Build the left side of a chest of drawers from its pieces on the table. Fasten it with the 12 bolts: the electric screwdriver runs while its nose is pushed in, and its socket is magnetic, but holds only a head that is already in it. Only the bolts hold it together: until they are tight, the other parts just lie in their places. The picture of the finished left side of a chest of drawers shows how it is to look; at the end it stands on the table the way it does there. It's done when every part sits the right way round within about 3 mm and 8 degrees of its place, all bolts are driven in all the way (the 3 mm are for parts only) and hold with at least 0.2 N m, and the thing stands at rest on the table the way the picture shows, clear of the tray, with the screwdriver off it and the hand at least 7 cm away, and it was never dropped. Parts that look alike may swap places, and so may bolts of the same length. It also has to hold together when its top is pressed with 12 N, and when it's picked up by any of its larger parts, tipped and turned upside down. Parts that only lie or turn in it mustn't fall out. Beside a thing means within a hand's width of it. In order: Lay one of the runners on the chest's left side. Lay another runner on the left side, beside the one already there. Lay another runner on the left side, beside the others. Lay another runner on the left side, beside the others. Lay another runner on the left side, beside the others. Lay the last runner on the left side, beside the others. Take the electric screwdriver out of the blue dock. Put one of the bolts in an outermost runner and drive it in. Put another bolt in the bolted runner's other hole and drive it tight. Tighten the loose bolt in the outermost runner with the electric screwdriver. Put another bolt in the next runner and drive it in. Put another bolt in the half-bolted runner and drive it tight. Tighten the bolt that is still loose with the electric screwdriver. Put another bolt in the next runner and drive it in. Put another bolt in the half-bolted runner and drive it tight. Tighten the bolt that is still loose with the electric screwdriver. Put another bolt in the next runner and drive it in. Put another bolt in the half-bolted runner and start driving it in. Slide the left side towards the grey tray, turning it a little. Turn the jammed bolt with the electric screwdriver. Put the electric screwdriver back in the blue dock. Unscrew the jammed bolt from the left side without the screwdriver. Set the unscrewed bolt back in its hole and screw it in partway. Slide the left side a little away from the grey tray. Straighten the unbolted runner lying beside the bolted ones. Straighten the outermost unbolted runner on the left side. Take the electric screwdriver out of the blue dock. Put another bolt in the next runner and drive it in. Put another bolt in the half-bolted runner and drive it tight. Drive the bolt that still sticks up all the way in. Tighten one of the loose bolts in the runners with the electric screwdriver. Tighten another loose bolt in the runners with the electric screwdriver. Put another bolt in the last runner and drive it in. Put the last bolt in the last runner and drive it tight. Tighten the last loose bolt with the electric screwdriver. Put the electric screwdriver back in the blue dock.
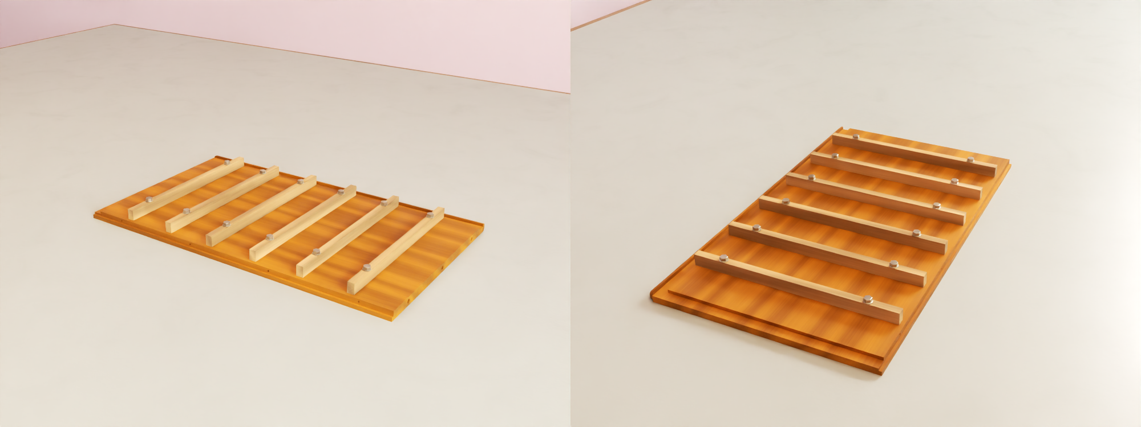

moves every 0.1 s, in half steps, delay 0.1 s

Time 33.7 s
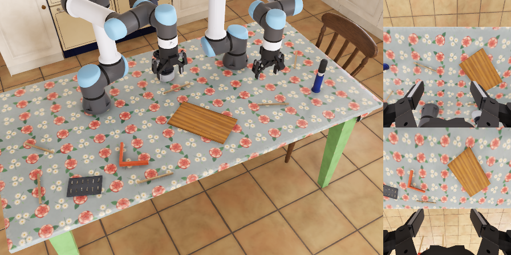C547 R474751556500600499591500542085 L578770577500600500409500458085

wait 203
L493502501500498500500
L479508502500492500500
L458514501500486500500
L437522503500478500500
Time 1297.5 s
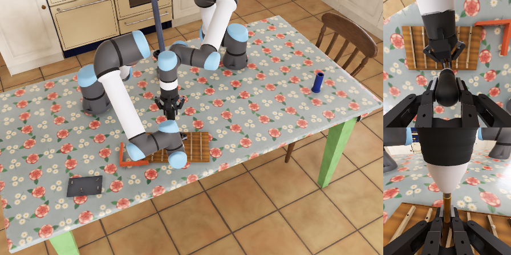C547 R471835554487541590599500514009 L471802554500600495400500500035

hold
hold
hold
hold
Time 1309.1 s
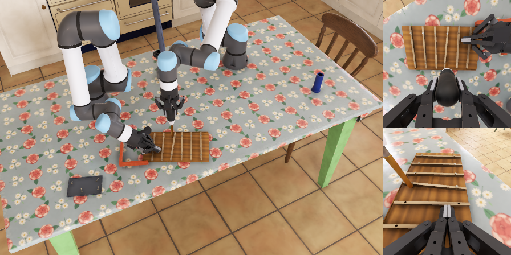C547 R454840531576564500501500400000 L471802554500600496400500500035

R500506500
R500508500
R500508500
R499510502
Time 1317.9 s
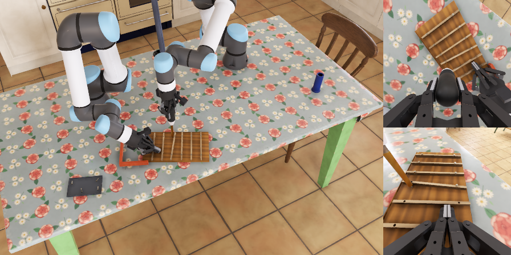C547 R454841531577564500501500400000 L471803554505600498446501416035

R500510500
L500508500499498502500
hold
R500508500
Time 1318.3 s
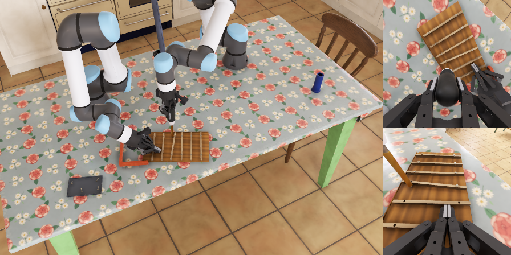C547 R454841531577564500501500400000 L471803554505600498450501414035

hold
R500510500
hold
hold
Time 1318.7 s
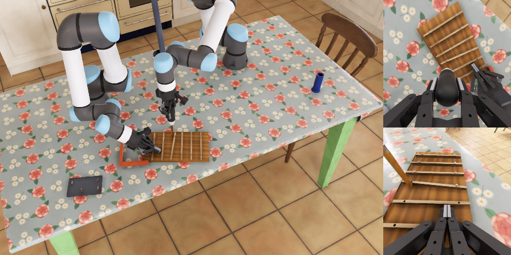C547 R454841531577564500501500400000 L471803554505600498450501413035

hold
R500508500
hold
R500510500
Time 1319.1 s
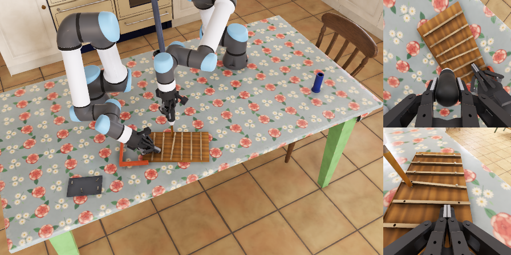C547 R454841531577564500501500400000 L471803554505600498450501413035

hold
hold
R500508500
hold
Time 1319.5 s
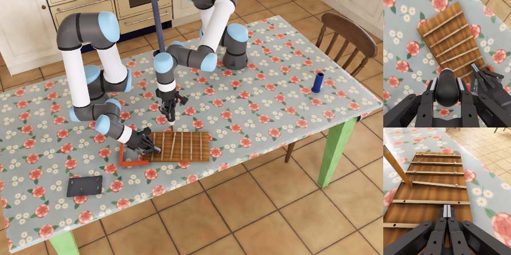C547 R454841531577564500501500400000 L471803554505600498450501413035

R500510500
hold
hold
R500508500
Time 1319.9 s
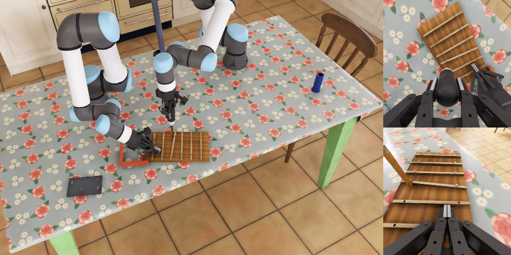C547 R454841531577564500501500400000 L471803554505600498450501413035

hold
R502510501
hold
hold
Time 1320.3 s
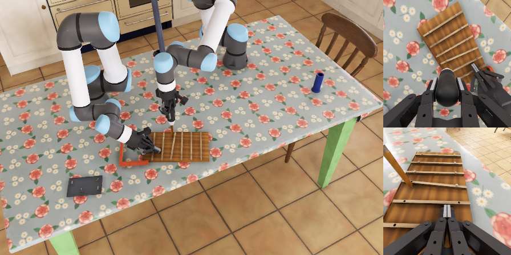C547 R454841531577564500501500400000 L471803554505600498450501413035

hold
hold
hold
hold
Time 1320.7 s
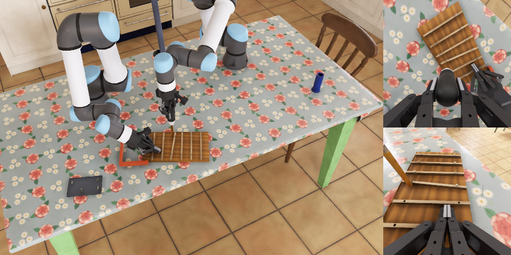C547 R454841531577564500501500400000 L471803554505600498450501413035

hold
hold
hold
hold
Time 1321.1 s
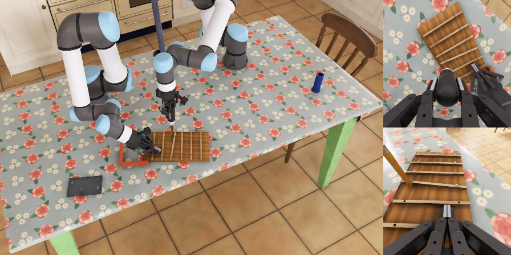C547 R454841531577564500501500400000 L471803554505600498450501413035

hold
hold
hold
hold
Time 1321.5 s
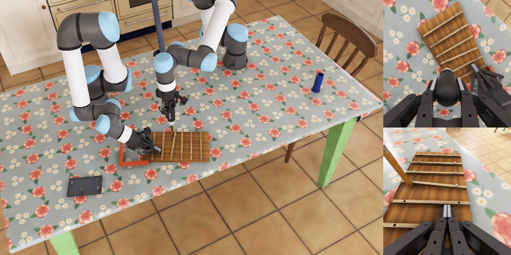C547 R454841531577564500501500400000 L471803554505600498450501413035

hold
hold
hold
hold
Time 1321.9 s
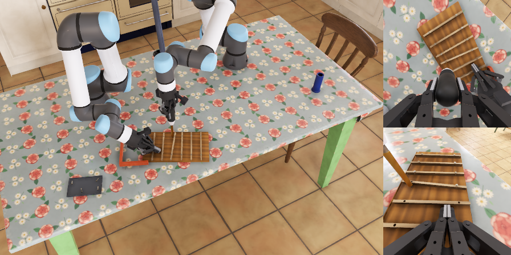C547 R454841531577564500501500400000 L471803554505600498450501413035

hold
hold
hold
hold
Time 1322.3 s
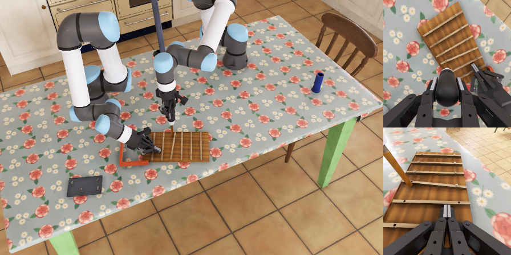C547 R454841531577564500501500400000 L471803554505600498450501413035

hold
hold
hold
hold
